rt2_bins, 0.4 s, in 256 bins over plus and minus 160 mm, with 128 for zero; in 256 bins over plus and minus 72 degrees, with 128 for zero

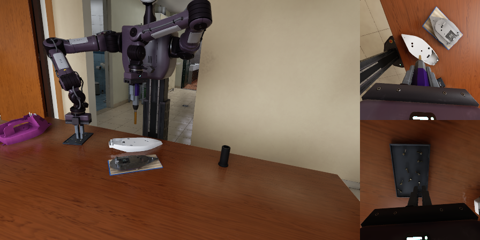R 391 -223 34, 0 0 -100, -36 93 0, 9. L 313 50 262, 0 -1 -100, 95 -33 0, 29. Base. Camera 1191 495 493, -92 -22 -32, -26 96 8

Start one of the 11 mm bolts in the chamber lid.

0 128 128 127 128 128 127 233 128 128 128 128 128 128 255 128 128 128
